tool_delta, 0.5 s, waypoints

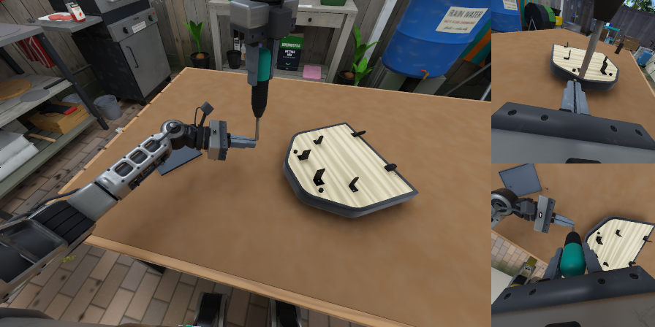R 31 183 389, -1 100 0, 77 0 64, 35. L 16 381 396, 97 24 10, 11 0 -99, 2. Base. Head 4 50. Camera 486, 0 77 64, 100 0 0

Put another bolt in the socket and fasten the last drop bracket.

R500500499500500500490 L507508503500513499498 B500500500 E499500
